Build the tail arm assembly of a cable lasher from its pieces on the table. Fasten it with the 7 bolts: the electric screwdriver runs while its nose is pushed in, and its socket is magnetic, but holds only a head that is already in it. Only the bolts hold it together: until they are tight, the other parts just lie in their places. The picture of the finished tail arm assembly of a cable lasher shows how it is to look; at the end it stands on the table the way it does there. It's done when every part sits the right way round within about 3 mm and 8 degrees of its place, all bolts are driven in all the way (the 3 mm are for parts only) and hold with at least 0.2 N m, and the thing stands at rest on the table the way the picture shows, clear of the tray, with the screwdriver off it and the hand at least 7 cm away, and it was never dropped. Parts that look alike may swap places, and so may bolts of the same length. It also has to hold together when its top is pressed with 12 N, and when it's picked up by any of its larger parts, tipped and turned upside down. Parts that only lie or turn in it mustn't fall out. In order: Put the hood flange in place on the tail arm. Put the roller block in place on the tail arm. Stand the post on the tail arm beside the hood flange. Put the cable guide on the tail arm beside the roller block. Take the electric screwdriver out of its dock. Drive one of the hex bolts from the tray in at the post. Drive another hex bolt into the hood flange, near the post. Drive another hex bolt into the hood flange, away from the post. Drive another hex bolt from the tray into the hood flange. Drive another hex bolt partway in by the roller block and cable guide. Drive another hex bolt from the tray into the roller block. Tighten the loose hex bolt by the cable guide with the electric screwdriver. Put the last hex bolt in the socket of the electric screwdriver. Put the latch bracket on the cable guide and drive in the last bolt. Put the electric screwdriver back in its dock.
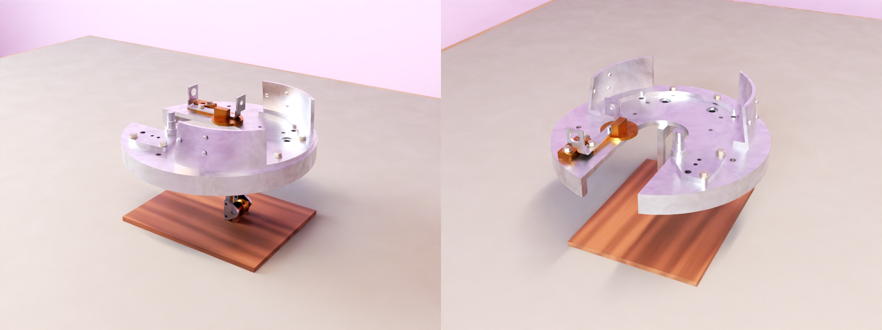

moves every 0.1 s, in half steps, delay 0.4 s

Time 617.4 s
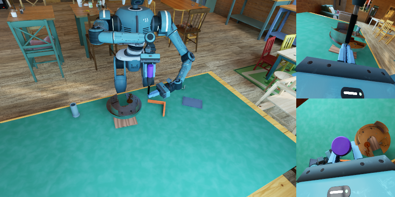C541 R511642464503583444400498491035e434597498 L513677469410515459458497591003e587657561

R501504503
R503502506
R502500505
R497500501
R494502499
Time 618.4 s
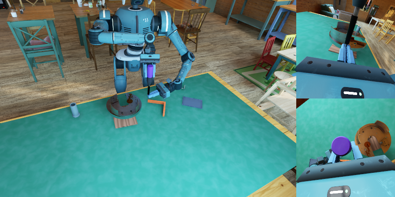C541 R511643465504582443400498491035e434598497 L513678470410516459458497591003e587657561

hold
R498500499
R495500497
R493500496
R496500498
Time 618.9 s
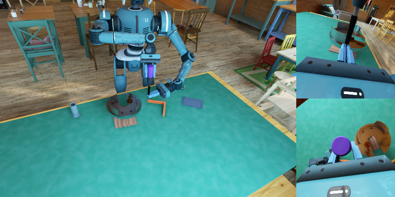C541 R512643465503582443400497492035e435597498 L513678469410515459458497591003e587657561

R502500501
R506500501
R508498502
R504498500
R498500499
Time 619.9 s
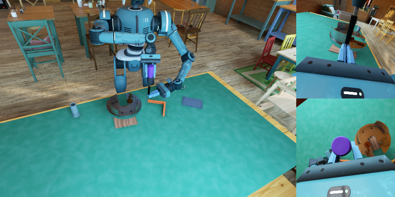C541 R512642465503583444400497491035e435597498 L513678469410515458458497591003e587657561

hold
Re502462505
hold
hold
R500500500
hold
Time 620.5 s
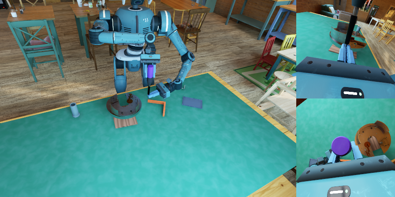C541 R512643464503583444400498491035e434598498 L513678469410515458458497590003e587657561

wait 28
R499500502
R501500503498492499500
R501500503498478499500
R504500502500468500500
R504502502500466500500
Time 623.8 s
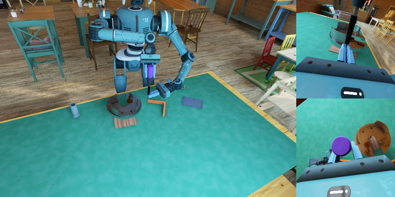C541 R512642464503583444400498491035e435593498 L513678469410515458458497591003e587657561

R504502502500464500500
R504500502500464500500
R502500501500464500500
R504502502500466500500
R502502501500472500500
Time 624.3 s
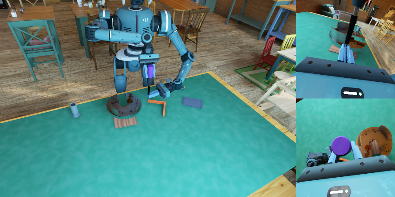C541 R512642465514583445404497472035e429593498 L513678469410515459458497591003e587657561

hold
hold
hold
hold
hold
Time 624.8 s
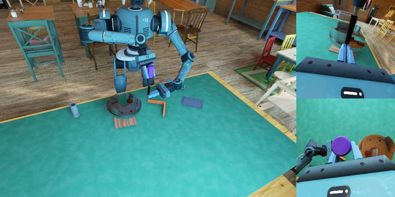C541 R514643465530583452417497444035e421595498 L513678469410516459458497591003e587657561

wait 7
R500500500500508500500
R498500499500522500500
R498500499500534500500
R497500501500536500500
R497500501500536500500
R498500499500536500500
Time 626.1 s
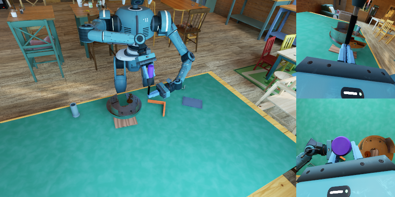C541 R513642465529583452417498445035e421595498 L513678469410515459458497591003e587657561

R498500499500536500500
R497500501500534500500
R497500501501526498500
hold
R500500500500502500500
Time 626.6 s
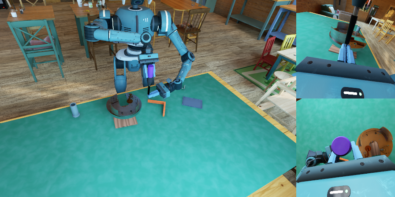C541 R512642465513583445404497474035e430593498 L513678469410515459458497591003e587657561

hold
hold
hold
hold
hold
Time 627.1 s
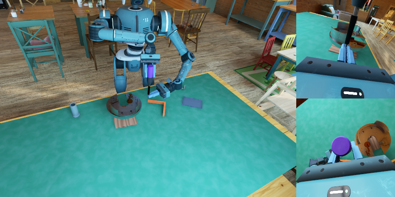C541 R512642465503583444400497492035e435593498 L513678469410515459458497591003e587657561

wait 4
R500500500500502500500
R500500500500514500500
R497500501500526500500
R497500501498534499500
R497498501500536500500
R497498501500536500500
R497500501500536500500
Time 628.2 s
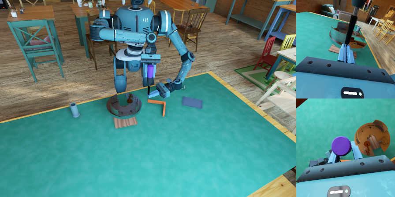C541 R511643465499583444400497498035e436592498 L513677469410515459458497591003e587657561

R497502501498536499500
R497502501498534499500
R497500501498522499500
hold
R500500500
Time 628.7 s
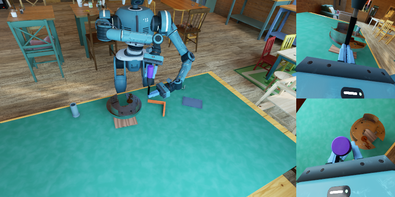C541 R510643465481583447405497530035e445593500 L513677469410515459458497591002e587657561

hold
R500500500500500500500e501490503
hold
hold
hold
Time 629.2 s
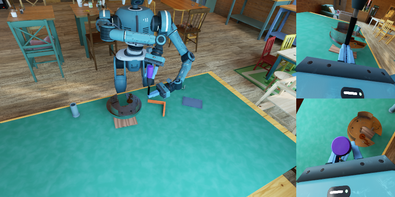C541 R510643466474582450410498543035e450593501 L513678469410515458458497590002e587657561

hold
hold
hold
hold
hold
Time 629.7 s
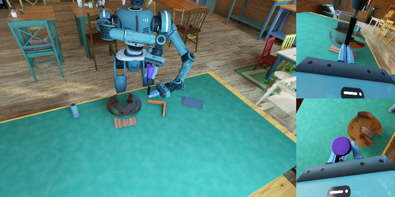C541 R510643465474583450410497543035e450592502 L513678469410515458458497591002e587657561

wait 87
L500500500500500500515
L500500500500500500506
hold
hold
R500496500
R500492500
R499484502
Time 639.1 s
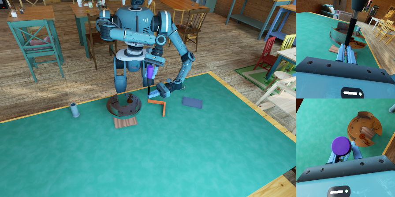C541 R510643465474583450410498543035e450592502 L513677469410515459458497591007e587657561

R492472502 L501500503
R479462500500498500500 L507500504
R455462498500496500500 L522494510
R432468499500494500500 L536488517500500500519
R410480501500492500500 L545480522
R400490504500492500500 L547472523
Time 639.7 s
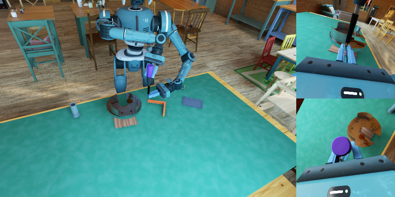C541 R509641466474583450410497543035e449591502 L513678469410515459458497591007e587657561

R398496503500492500500 L538468518
R401498503502492501500 L527466513
R398498503502492501500 L516472509
R392496505500492500500 L509480505
R390494506500492500500
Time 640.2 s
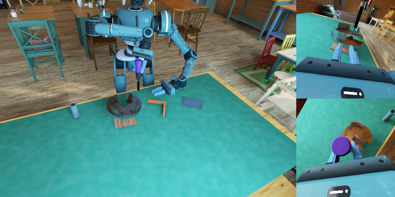C541 R490634465478583448407498537035e428586499 L523674474410515458457497590026e593654567

R391494504500492500500 L502496501
R393494503499492502500
R396494502499492502500
R394496501502492501500
R395496500500492500500
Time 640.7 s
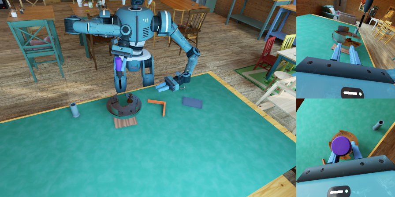C541 R463634466482583447404498529035e398587505 L527668476410515458458497590026e597651569

R398498499500492500500
R408498502499492502500
R433498502
R462498502500498500500
R484498500
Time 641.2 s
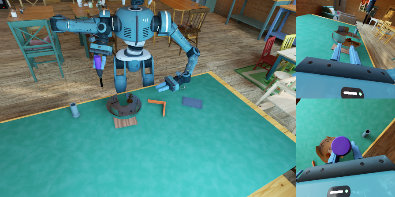C541 R435633466486583446402498522035e371593522 L527667476410515459458497591026e597651569

hold
hold
L500500500
hold
hold
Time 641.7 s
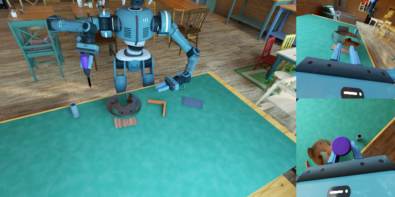C541 R419633466488583445402498518035e361598534 L527668476410515459458497591026e597651569

hold
hold
hold
hold
hold
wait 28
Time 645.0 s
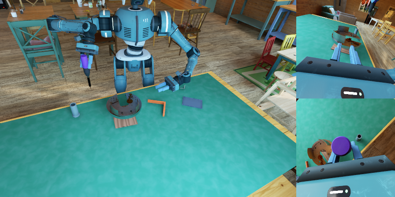C541 R419633466488583445402498518035e361598534 L527668476410515459458497591026e597651569

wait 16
L502500501500500500540
L509504505504500497540
L520508509507500495540
L542516519516498488540
L564522528523496483540
L584524534529494477540
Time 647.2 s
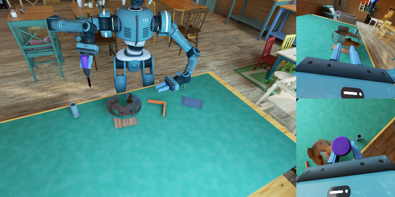C541 R419633466488583445402498518035e361598534 L527668476410515459458497591033e597651569

L591524538531494473540
L595524543532492472533
L594526545532490474500
L592528544532490474500
L589530542531488473500
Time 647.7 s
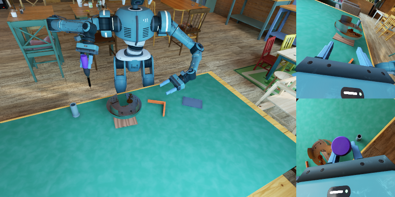C541 R419633466488583445402498518035e361598534 L539672481414533460454488588078e605642574

L592530539530488471500
L596528541530486471500
L596524541527486471500
L593524542525484471500
L592526541526484469500
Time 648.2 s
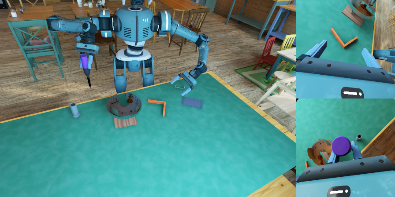C541 R419633466488583445402498518035e361598534 L563678492429562467442476578110e613629583

L591528538525484471500
L593528538524482470500
L595528538522480469500
L593524542520482468500
L590520547520482468500
